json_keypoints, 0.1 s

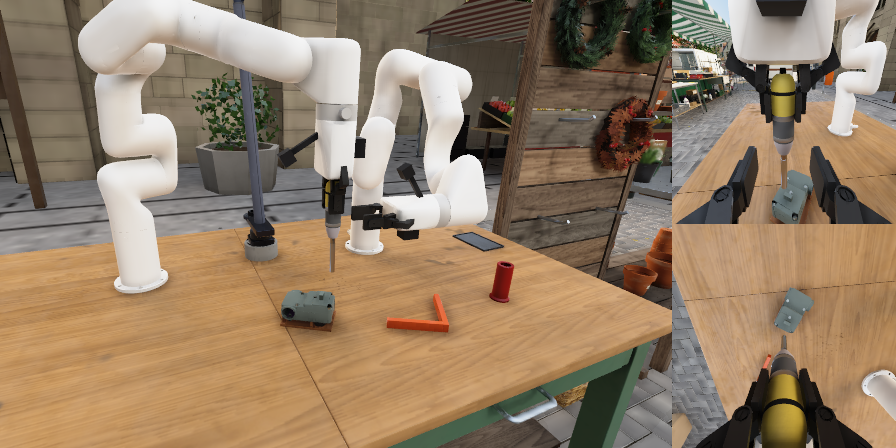R 412 55 285, -1 -1 -100, -100 9 0, 31. L 418 131 241, -9 -100 0, -100 9 0, 54. Camera 1054 -230 480, -86 39 -33, 41 91 3
{"right": {"points": [413.0, 56.8, 405.2, 437.7, 53.2, 285.1, 386.9, 57.6, 285.3]}, "left": {"points": [428.8, 250.4, 241.4, 381.2, 134.1, 240.8, 455.2, 127.5, 241.0]}}

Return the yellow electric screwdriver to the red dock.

{"right": {"points": [413.1, 56.8, 406.1, 422.4, 54.5, 286.0, 402.5, 56.3, 286.1]}, "left": {"points": [428.3, 239.2, 241.4, 379.1, 123.1, 240.9, 456.1, 116.3, 240.9]}}
